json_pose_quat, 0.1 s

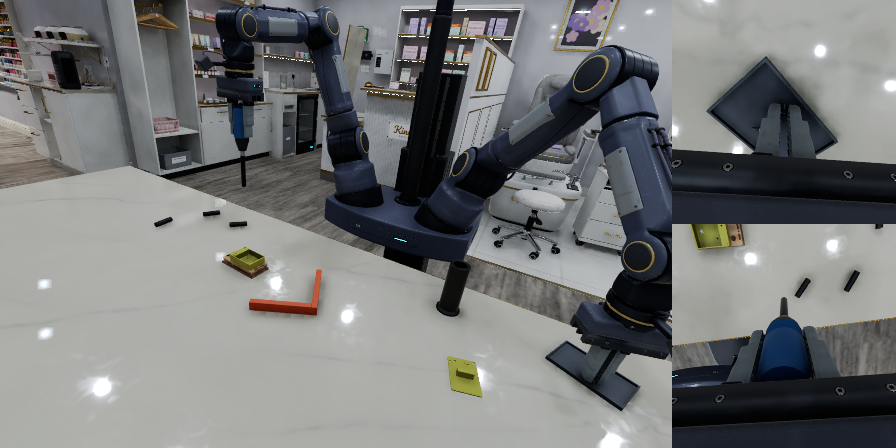R 402 -319 1042, 0 0 -100, -5 -100 0, 37. L 421 494 776, 1 0 -100, 32 -95 0, 7. Base. Camera 979 290 1192, -79 -44 -43, -52 85 8
{"right": {"position": [0.402, -0.319, 1.042], "rotation": [0.001, 1.000, -0.025, 0.001], "gripper": 0.037}, "left": {"position": [0.421, 0.494, 0.776], "rotation": [0.002, 0.986, 0.165, 0.003], "gripper": 0.007}, "base": [0.000, 0.000, 0.000]}

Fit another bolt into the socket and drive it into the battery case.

{"right": {"position": [0.402, -0.319, 1.043], "gripper": 0.000}, "left": {"position": [0.419, 0.497, 0.776], "rotation": [0.002, 0.986, 0.164, 0.004], "gripper": 0.008}}
